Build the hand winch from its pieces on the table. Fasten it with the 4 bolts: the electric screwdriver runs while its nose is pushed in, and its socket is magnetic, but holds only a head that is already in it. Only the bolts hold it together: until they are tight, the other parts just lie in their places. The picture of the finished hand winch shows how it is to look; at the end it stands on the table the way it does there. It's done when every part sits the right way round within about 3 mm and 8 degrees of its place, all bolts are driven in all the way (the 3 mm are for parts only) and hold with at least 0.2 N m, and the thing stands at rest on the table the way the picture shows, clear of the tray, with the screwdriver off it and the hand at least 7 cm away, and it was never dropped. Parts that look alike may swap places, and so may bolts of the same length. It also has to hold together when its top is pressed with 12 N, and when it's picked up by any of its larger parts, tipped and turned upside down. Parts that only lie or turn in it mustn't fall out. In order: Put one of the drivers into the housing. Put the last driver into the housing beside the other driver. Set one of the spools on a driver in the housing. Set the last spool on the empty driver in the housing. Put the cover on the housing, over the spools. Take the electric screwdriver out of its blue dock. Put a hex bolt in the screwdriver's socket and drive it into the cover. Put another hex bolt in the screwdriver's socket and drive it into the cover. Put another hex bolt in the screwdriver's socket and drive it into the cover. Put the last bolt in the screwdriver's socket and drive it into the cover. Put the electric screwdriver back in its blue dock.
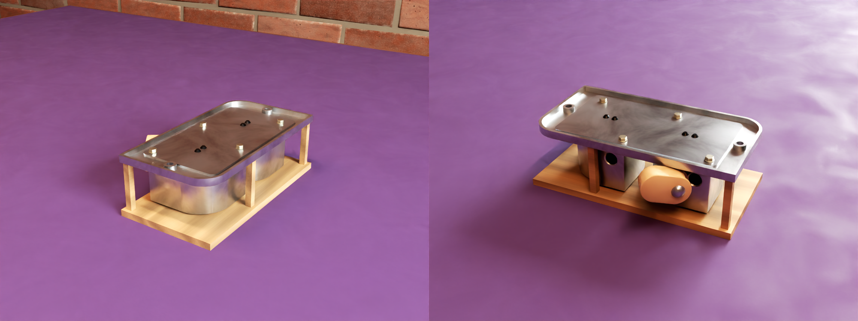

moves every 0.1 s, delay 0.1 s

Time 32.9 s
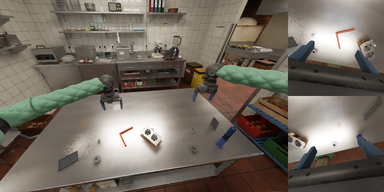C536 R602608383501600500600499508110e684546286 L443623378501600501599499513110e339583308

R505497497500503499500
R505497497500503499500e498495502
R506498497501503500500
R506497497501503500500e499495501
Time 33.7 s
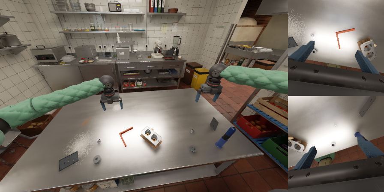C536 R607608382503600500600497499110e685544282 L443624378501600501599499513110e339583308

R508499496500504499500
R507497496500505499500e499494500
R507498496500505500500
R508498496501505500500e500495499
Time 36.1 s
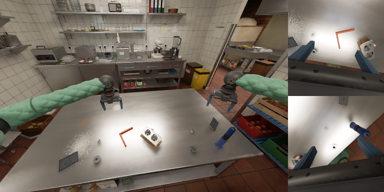C536 R626615372502600500587498451110e691554263 L443624378501600501599499513110e339583308

R502503493500505501500e499487500
R501504492500505501500
R500504492500505501500
R500505491500506501500e501508500
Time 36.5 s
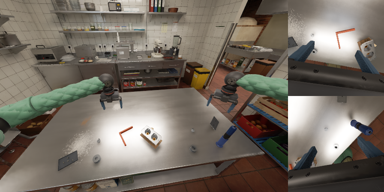C536 R626616371500600500582500443110e691550262 L443622378501600500599499513110e339583308

R499506492500505502500e501518500
R498505493500505501500e501526501
R496508493500505501500e501538502 Le503504503
R495504496500504502500
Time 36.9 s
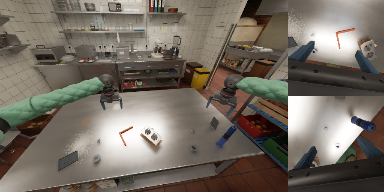C536 R625619370499600499578501437110e691547262 L443622378500600501599499513110e339583309

R493506497500504502500
R492509497500505501500
R493504498500505501500
R492504498500504501500e499526507
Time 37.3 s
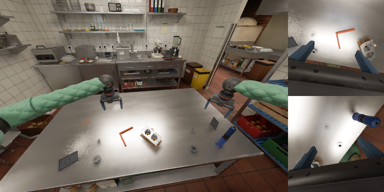C536 R623623369497600499573502432110e692554262 L443623378501600501599499513110e339583308

R492504498500504501500
R491504499500503501500e498523509
R491506499500503501500 Le504506504
R491503500500504501500e497521510
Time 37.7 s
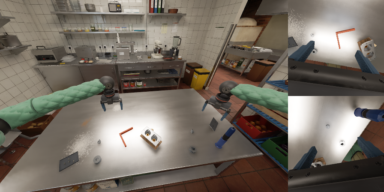C536 R619628369495600499569503428110e692560263 L443625378501600500599499513110e339584308

R491504499499504501500 Le503504504
R490501500500503501500e497514512
R489505499499503501500
R489500501500503500500e496508514
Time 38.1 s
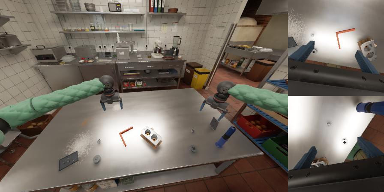C536 R616629369493600498565503424110e691564265 L443624378500600500599499513110e339583308

R488505500500503500500 Le504505504
R489502501500503500500e497510513
R489502500500503500500
R489499501500502500500
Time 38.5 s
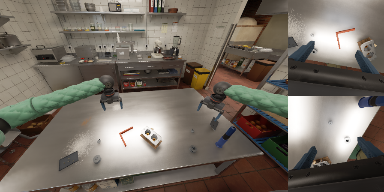C536 R611630370493600499561503421110e690567268 L443624378501600501599499513110e339584308

R489503500499502500500e496508514
R491500501500503500500 Le503504504
R490499501e496505513
R490501500500502500500 Le504505504
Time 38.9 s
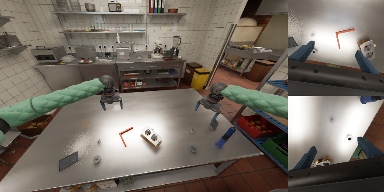C536 R607632371493600499559503419110e689568271 L443624378501600501599499513110e339583308

R491497502500502500500e496499515
R491502500499502499500
R491497502500503499500e495498515
R491499501
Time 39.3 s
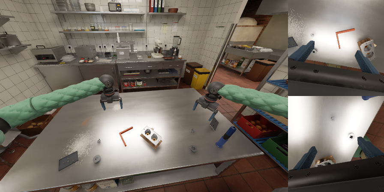C536 R603632372494600498556502417110e688567275 L443623378501600501599499513110e339583308

R493499500500502499500e496501512
R492499500 Le503507504
R493497501501502499500e496501513
R493499501
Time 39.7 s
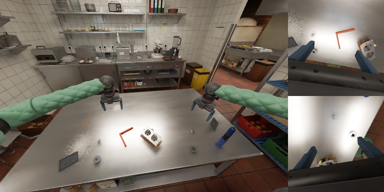C536 R600633372494600498554502416110e687568278 L443624378501600501599499513110e339584308

R494496501501502499500e496494513
R494499499
R494496501500502499500e496498512
R495497500
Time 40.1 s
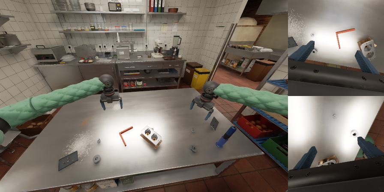C536 R598631373496600499552502414110e687564281 L443623378501600500599499513110e339583308

R495499500500501499500
R495499500500502499500e496499512
R495497500
R496496500501501499500
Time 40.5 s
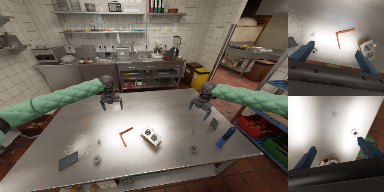C536 R596633374497600499550501413110e686565283 L443624378500600501599499513110e339584308

R497497500500501499500e496498510
R497497500500501499500 Le503504504
R497497500501501499500e496497510
R497498499500501499500 Le503506504
